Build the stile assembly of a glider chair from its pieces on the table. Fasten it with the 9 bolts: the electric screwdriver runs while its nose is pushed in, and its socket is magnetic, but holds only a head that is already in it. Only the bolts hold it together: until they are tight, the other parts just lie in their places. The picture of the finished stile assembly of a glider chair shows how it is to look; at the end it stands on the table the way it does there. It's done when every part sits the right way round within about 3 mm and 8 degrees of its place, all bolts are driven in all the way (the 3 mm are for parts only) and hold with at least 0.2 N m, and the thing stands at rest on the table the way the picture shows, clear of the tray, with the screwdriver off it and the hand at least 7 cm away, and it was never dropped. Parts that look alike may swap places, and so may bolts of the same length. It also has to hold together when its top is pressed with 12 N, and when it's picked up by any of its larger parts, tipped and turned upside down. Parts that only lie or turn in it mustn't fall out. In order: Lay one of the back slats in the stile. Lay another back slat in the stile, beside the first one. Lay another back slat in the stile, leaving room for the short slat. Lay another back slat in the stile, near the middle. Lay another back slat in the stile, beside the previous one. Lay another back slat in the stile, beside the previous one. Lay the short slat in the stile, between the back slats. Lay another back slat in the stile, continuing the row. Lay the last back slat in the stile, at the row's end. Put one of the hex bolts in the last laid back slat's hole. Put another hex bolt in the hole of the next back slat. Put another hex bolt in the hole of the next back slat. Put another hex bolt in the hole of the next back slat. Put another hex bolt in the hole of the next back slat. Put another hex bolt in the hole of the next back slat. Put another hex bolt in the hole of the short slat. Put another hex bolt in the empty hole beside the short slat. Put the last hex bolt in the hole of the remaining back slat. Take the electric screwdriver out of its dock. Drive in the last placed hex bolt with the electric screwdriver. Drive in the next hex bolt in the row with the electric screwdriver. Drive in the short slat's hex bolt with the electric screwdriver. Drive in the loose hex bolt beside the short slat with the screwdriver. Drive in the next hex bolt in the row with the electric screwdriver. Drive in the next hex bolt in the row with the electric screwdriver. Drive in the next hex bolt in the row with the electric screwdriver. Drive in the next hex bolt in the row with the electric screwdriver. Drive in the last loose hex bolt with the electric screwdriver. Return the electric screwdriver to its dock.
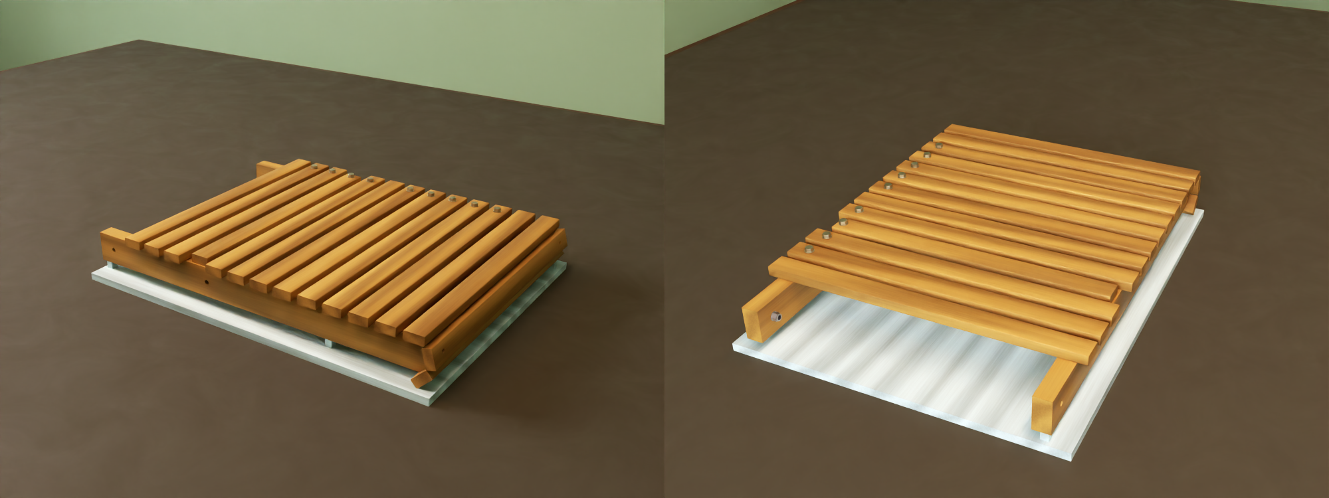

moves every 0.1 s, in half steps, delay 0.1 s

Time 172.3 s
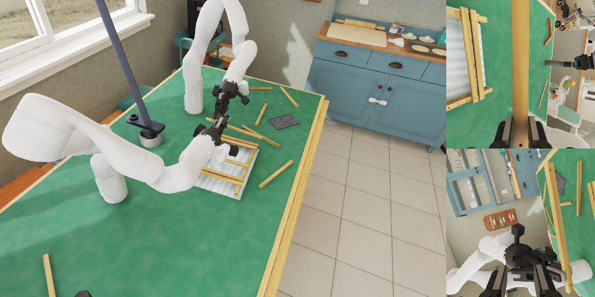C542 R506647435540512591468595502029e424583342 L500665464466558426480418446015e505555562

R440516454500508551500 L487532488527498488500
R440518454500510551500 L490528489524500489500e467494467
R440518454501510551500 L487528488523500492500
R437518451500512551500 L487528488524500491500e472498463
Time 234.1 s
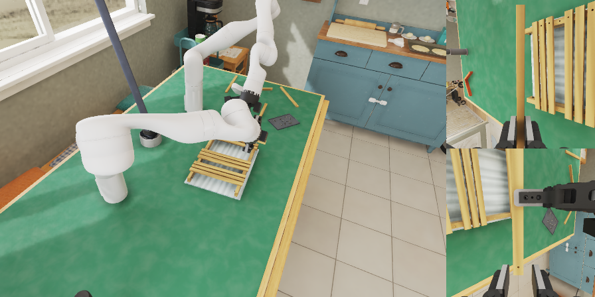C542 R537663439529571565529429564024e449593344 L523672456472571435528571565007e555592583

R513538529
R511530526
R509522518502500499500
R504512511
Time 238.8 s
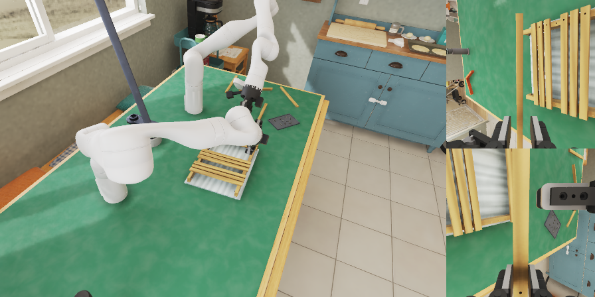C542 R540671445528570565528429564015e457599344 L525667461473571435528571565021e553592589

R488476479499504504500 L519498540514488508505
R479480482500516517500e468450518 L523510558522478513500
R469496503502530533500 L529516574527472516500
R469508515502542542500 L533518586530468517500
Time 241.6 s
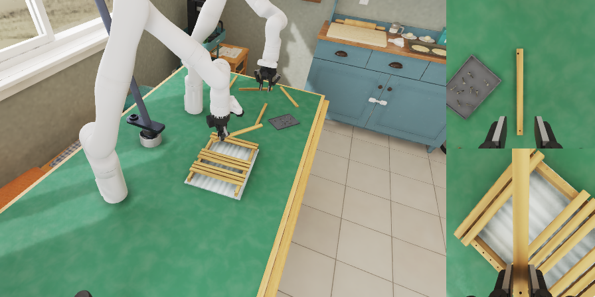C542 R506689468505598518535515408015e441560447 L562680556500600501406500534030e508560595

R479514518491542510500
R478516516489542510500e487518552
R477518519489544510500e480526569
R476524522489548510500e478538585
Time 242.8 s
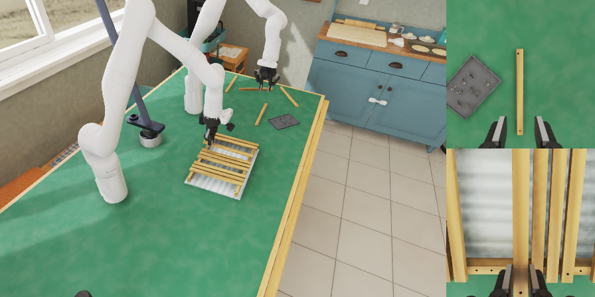C542 R496705476498600502467501406015e438574477 L562680556500600501406500534030e508560595

hold
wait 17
R500506500 L501508502
R497520499498500501500 L502524506
R497528499 L503548509500498500500
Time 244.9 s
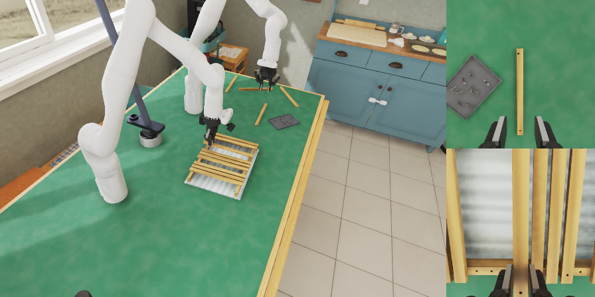C542 R496705476498600502467501406015e438574477 L562681556500600501406500534030e508560595

R498526501 L505570515
R500518500 L507588519
R499512498 L507596519
R499508498 L506594517
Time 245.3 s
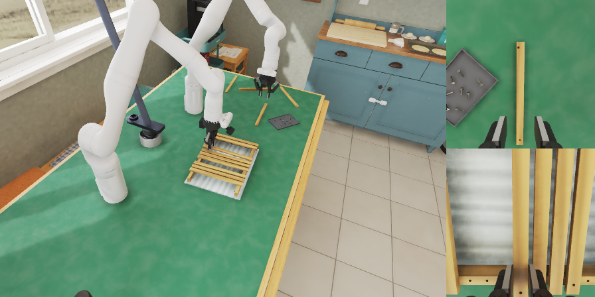C542 R496710476497600501467500406015e440577479 L563695559499600501406499533030e517564597

R500504500 L505586515
L503574509
L501562504
L501548502
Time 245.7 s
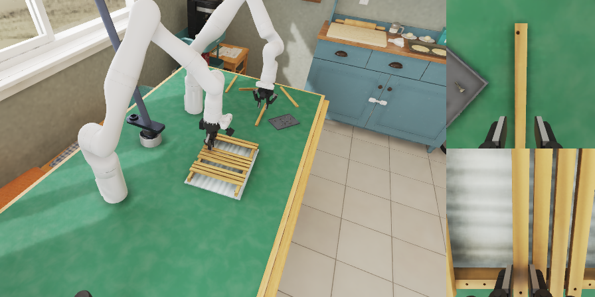C542 R496711476498600501467500406015e441577479 L565713562499600500406499534030e530573598

L500532500
L500520500
L500514500
L500512500
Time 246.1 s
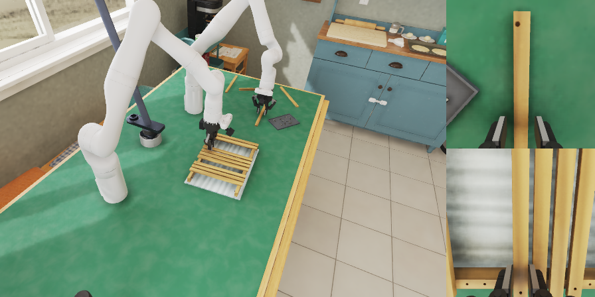C542 R496711476498600501467500406015e441577479 L565721562500600501406500534030e536576596

hold
L500500500499500498482
hold
hold
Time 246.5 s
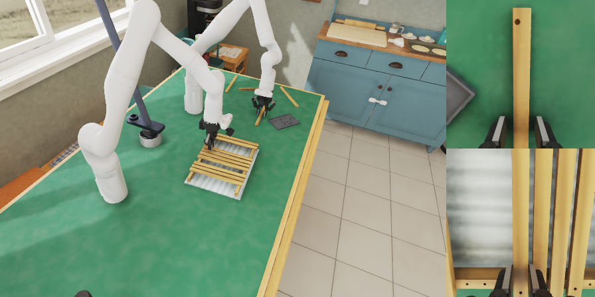C542 R496711476498600501467500406015e441577479 L565722562500600500406500534030e537577595

hold
hold
hold
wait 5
Re549460407 Le497488467
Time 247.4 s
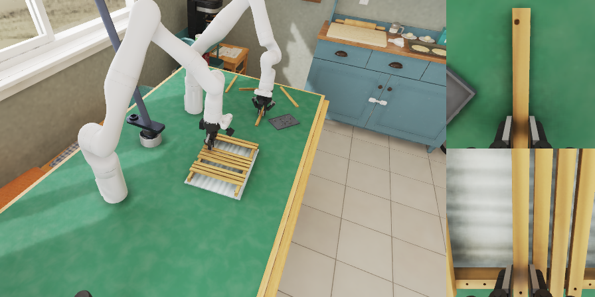C542 R496711476497600501467500406015e441577479 L565722562501600500406501534015e536577595

hold
hold
R501498502503502501500 L501500502
hold
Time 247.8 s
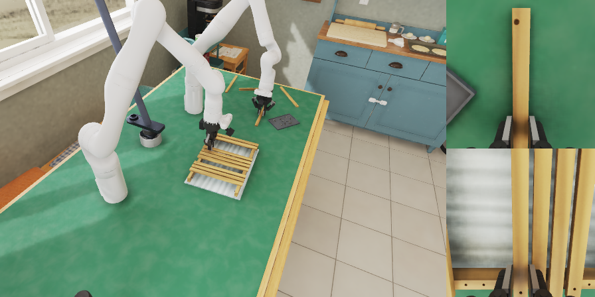C542 R496711476498600500467500406015e447572468 L565722562500600500406500534015e536575591

R501500502
R501500502500500500500
hold
hold
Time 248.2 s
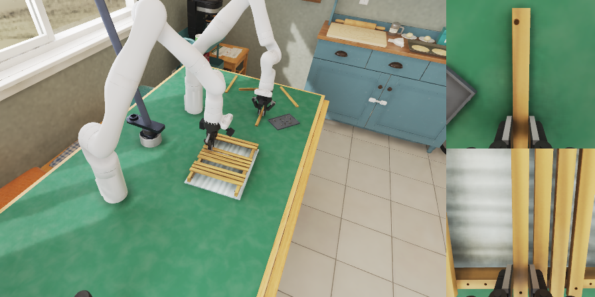C542 R496711476497600501466500406015e447572467 L565722562501600500406500534015e536575591

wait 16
R500500500500500500514
R500500500500500500504 L500488500
L502468499
L501440496496496501500
L495418487489490506500
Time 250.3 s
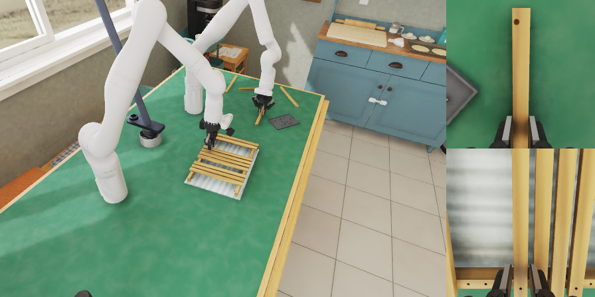C542 R496711476497600501466500406019e447572467 L565719562501600500406501534015e533573592

R500492500 L491408476483480511500
R500480500 L486410462474472516500
R501472502 L482416451469468520500
R501472502 L477422436467466525500
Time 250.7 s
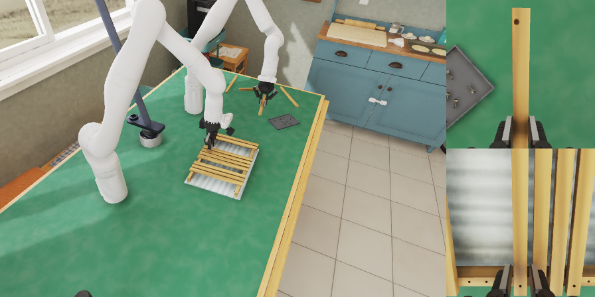C542 R496709476497600501466500406019e446571467 L563701558496599489402498521015e521567600

R501472497504500499500 L469428422463464528500
R498468490512500493500 L466436412465462532500
R499462481524502489504 L466444412467464533500
R498456477531502486500 L466452412469468533500
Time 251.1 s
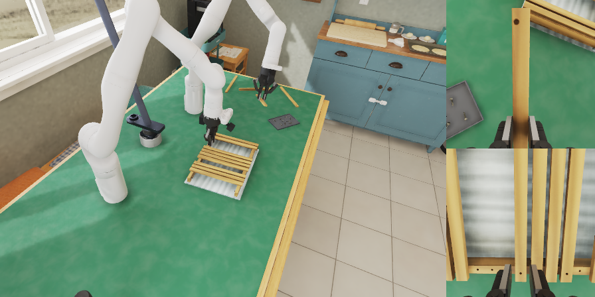C542 R496704476498600503466502406019e443567461 L558688545486593467401485500015e515567606

R499452475533502486500e481450383 L467456414470470534500
R500452477533502486496 L464456409471470538500
R504454475531504486500 L466452406472472540500
R500458477530502489500e482478409 L466452406472474540500
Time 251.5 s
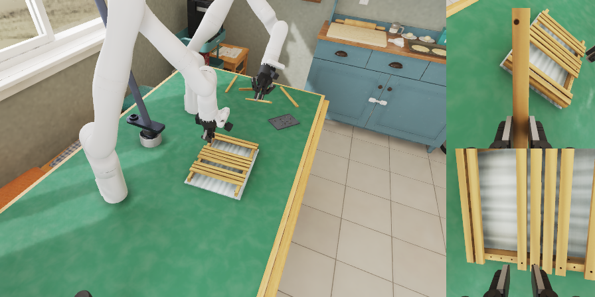C542 R496694471509596527467528410023e438557440 L550676525474578442412457482015e518570609

R499460479528502490508 L467452410475474541500
R499462481528502490500e481488426 L466454412475478541500
R499464481526502490500 L466454412476480541500
R501464480526502490500e486494443 L470456417477482542500
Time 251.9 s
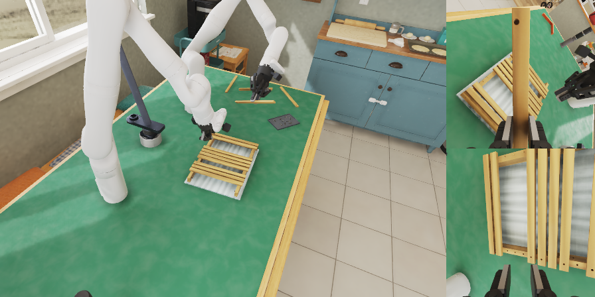C542 R496685466517587545468548418021e434553423 L542666505466557425432431478015e525575611

R500462483526500489500 L469456420478484544500
R499462481528500490500e493498451 L471454421478486544500e560558512
R499458479532502488500 L468452418478488544500
R502454476534502488504e505504449 L467450416480490545500
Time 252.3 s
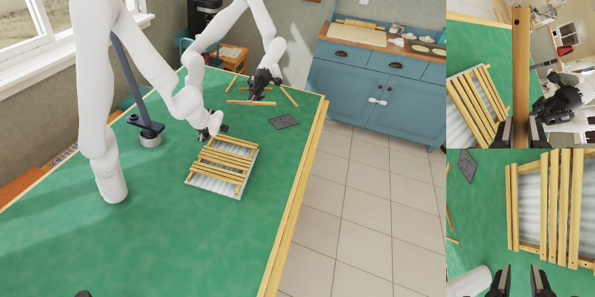C542 R496678462524576560472565429021e431552413 L536657488461534414459410483015e535584612

R501448474538502486500 L467450416480492545500
R500444470541502485500 L467452416482494543500
R499442468543500484500 L467466421485496535500
R499440468545500484500 L468478429489498523500
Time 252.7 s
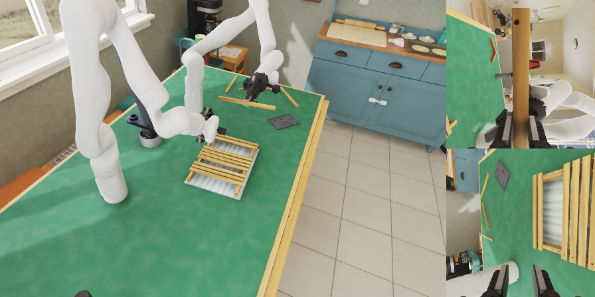C542 R496667457533556576479583448025e431553404 L529647471459509409490401495015e549598609

R500436466547500483500 L476490447
R500432466549500482500 L483498464
R501430468551500481500 L491502482
R504436475550500484503
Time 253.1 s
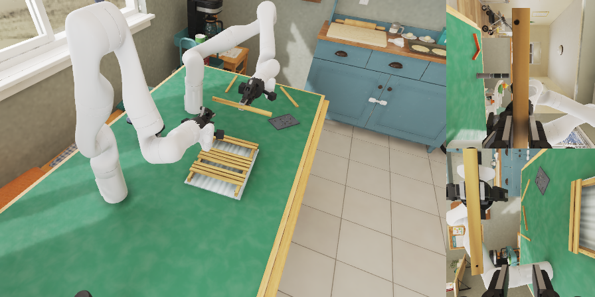C542 R496653450539526589491597476025e439558390 L524643459460501409500400499015e559607602

R509460497534498490500
R509484514518498496500
R505496515
R500500506502500499503
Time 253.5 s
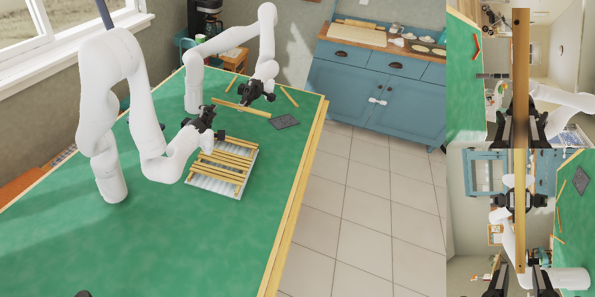C542 R498644448540501592499600499025e447566379 L524644458460501408500400499015e559608602

R499500503502500499503
R498500501502500499495
R500500500
hold
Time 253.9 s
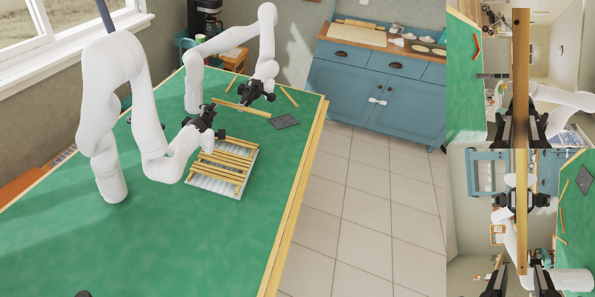C542 R498644449540500592500600500028e448567378 L524644458460501408500400499015e559608602

hold
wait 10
R501500502
R505502513
R510502528
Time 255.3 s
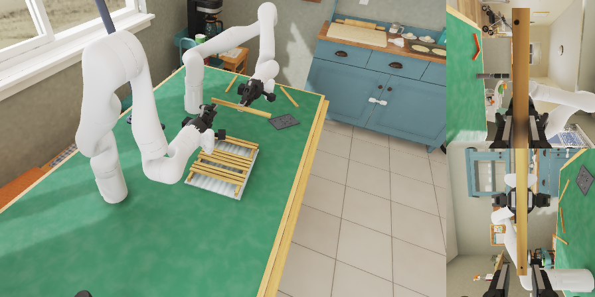C542 R498644450540500592500600501024e448567378 L524644458460501408500400499015e559608602

R515502541
R517502547
R514502539
R511502526
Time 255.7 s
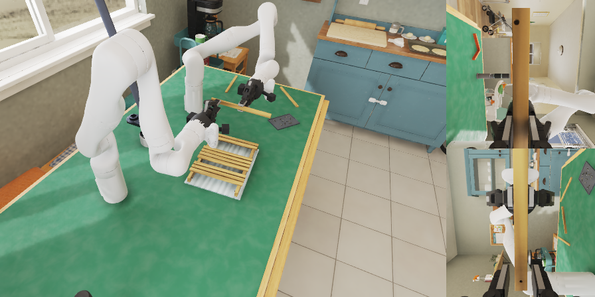C542 R501644458540499592500600501024e452567381 L524644458460501409500400499015e559608602

R505500515500500500500
R504500511
hold
R501500502500500500489
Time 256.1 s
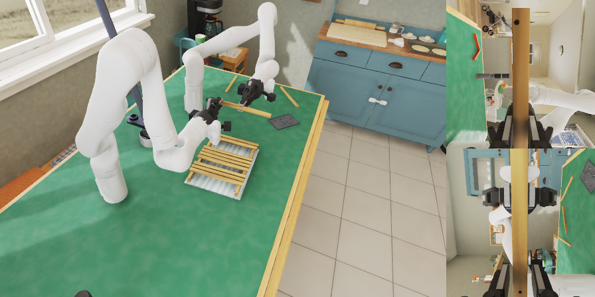C542 R502645461539499592500600501024e454567383 L524644458460501408500400499015e559608602

hold
hold
hold
hold
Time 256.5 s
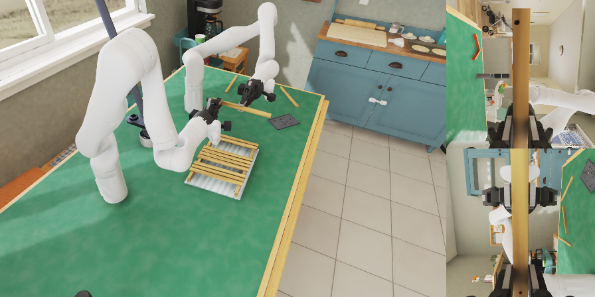C542 R502645462539499592500600501015e454568383 L524644458460501408500400499015e559608602

hold
R502500499498500501497
hold
hold
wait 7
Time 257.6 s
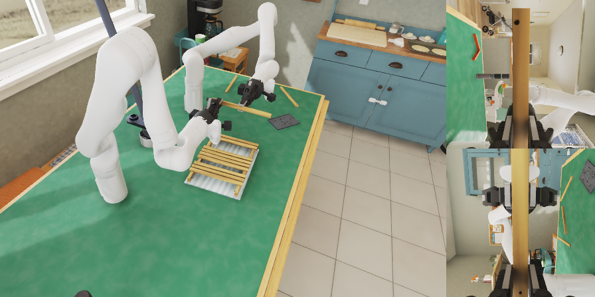C542 R503645462539500592500600500015e453567384 L524644458460501408500400499015e559608602

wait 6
L498500501501500502514
hold
hold
hold
R498500501 L504500499
hold
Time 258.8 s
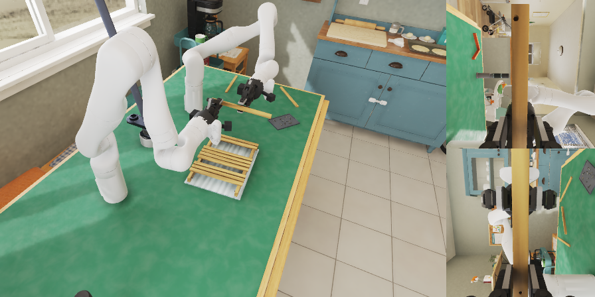C542 R503645461539500592499600500015e453567384 L523644458460501408500400499029e559608602

hold
hold
R499500496 L501500504
R491500482 L508500521
R486504469496500501500 L516500539
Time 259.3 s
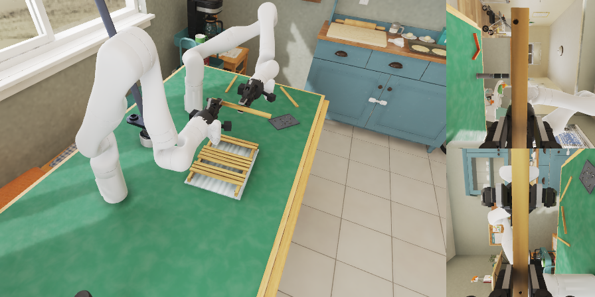C542 R502645461539500592499600500015e453567384 L524644458460501408500400499029e559608602

R483528483477498508500 L520500544
R488554507457498516500 L519500540
R491566529448498521500 L515504541504502499500
R497564533446498522500e428448607 L513510548512502498500
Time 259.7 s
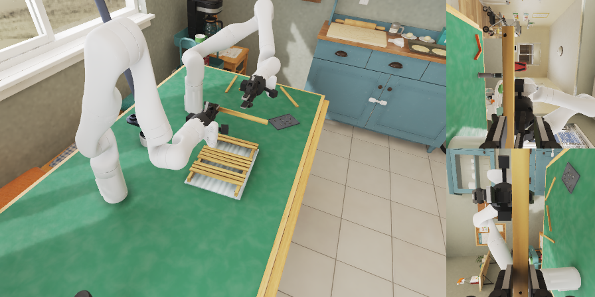C542 R500651458538516591494599485015e446562389 L527644466460501408500400499029e554605608

R499560532450498520500 L516514567521500499500
R500554528454498519500e443472576 L520518584525500499500
R499548522457500516500 L525522597529500498500
R500542517461500514500 L527526603530500495500
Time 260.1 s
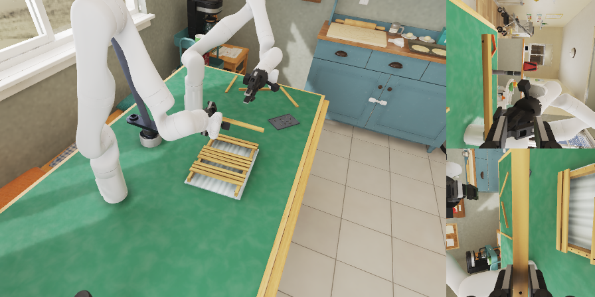C542 R499664465531551580480586453015e435554406 L531647480460513409499401486029e541591614

R498538518466498512500 L530526604530498495500
R498534518470498511500 L528526605531498497500
R499530515472500510500e493498532 L527524603533498497500e431450491
R499528515474500510500 L525522604533498497500
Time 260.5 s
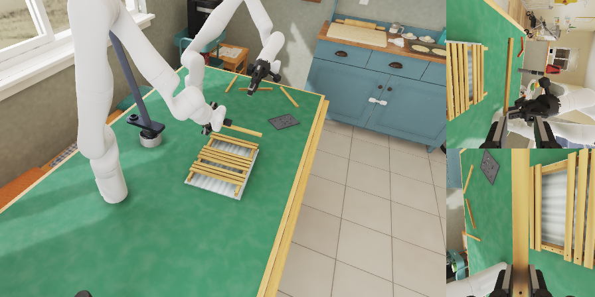C542 R499672468525572565473570434015e430552413 L537652502463533413498406465029e523576615

R497528516476500511500e504502539 L526524606533498497500
R497528516476498511500 L527526609531498497500
R497530516474498510500e510506550 L529528609531496497500
R498530513476498509500 L528528607532496495500
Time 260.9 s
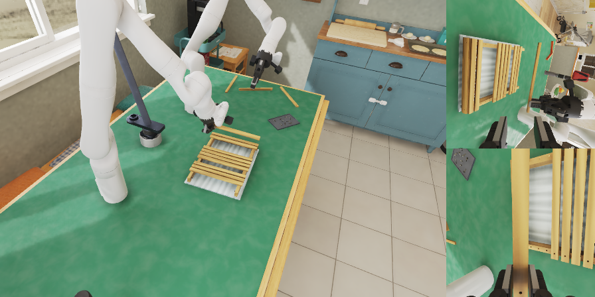C542 R498677471519582554469557424015e432553421 L541656522466551421497415447029e511568613

R495530517476498511500 L528528600532496495500
R497530516474500511500 L528526600530496495500
R496532518473498512500 L527526603530494495500
R498538518471498513500 L528524607532494495500e484490491
